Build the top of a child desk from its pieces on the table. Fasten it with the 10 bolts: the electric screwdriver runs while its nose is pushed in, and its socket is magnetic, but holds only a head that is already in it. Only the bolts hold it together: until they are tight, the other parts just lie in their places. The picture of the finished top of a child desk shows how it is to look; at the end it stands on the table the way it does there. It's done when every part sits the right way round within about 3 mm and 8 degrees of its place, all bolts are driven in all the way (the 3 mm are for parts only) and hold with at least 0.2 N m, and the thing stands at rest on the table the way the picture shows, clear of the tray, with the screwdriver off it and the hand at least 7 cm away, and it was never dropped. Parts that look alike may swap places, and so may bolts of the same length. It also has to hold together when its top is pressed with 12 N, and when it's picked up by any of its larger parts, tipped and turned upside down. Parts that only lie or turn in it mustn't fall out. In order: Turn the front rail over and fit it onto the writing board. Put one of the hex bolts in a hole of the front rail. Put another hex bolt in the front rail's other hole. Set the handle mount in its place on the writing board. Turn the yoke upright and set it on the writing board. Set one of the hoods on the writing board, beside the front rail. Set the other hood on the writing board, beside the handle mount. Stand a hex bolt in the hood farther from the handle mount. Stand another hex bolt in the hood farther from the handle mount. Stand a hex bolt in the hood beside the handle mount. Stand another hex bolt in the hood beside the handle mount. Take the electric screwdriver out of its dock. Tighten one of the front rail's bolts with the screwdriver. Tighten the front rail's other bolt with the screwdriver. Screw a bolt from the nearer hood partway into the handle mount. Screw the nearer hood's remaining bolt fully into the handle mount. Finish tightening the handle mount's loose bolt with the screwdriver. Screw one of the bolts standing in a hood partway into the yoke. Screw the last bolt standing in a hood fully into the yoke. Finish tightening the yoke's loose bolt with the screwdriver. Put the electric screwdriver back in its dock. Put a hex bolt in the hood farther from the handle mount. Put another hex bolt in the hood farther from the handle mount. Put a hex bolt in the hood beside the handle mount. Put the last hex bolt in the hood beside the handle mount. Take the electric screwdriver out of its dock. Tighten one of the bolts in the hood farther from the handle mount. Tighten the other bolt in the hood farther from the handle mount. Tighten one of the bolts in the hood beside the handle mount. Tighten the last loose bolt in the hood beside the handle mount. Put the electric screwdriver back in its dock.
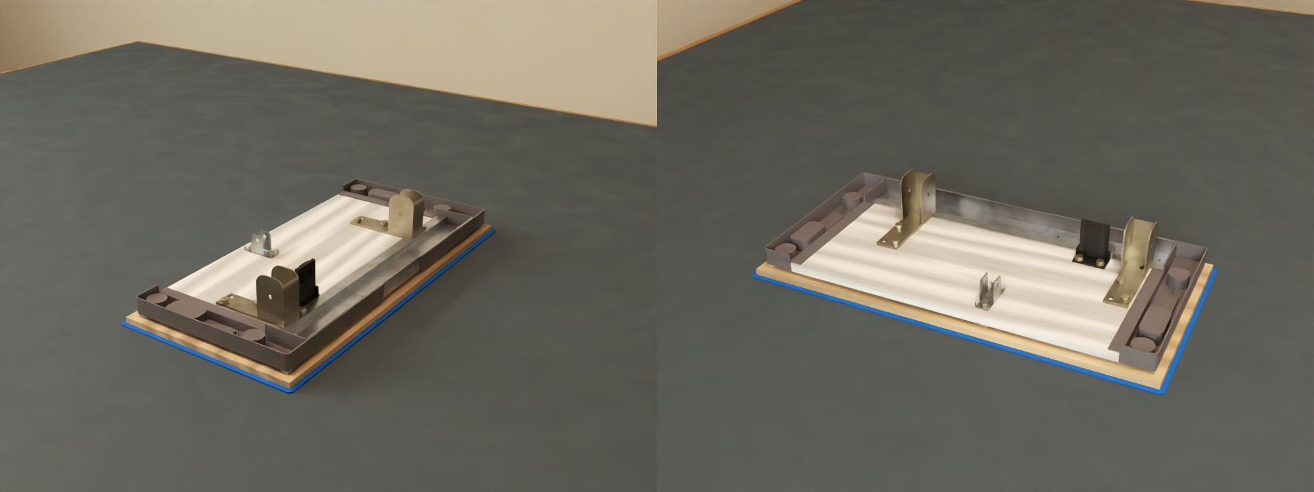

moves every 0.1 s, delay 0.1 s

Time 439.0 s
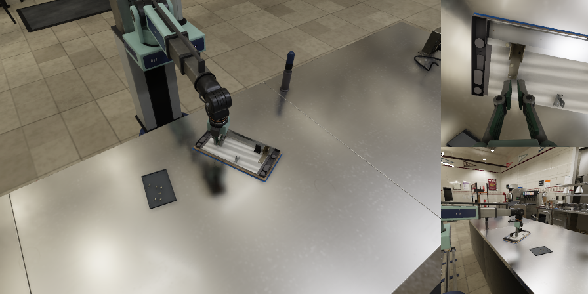C548 R498710446499599511595504468011e487652462

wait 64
R498500498498500501500
R493500495496502502500
R485500490490504505500
R477501485485506509500
R467501478478508512500
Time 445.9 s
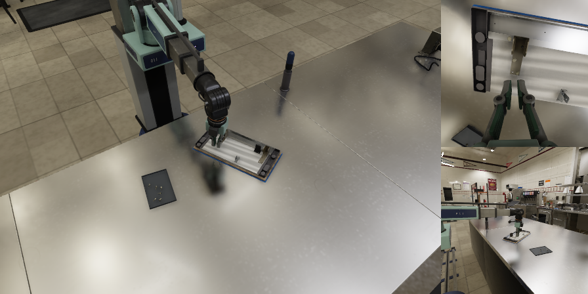C548 R494710443495600502593506464011e486652464

R459501472472510515500
R451500467468510516500
R448500464465509516500
R446500463465506516500
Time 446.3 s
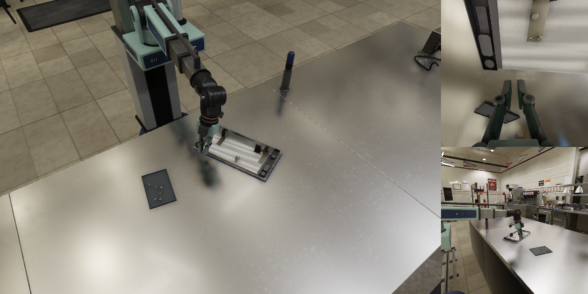C548 R479710433476593471587507452011e481656472

R445499462465504516500
R445500463467501515500
R445499465469499514500
R446500466472496513500
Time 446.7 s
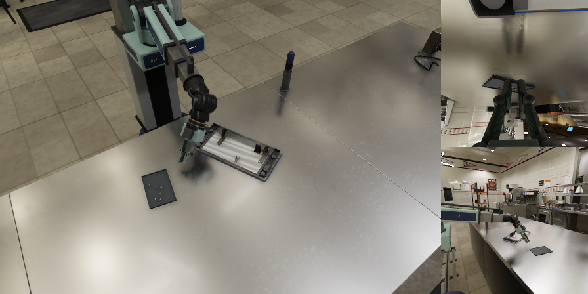C548 R461710421461570440585502447011e473666477

R447500467474494512500
R451503469478493510500
R457505472482493509500
R466507478486494507500
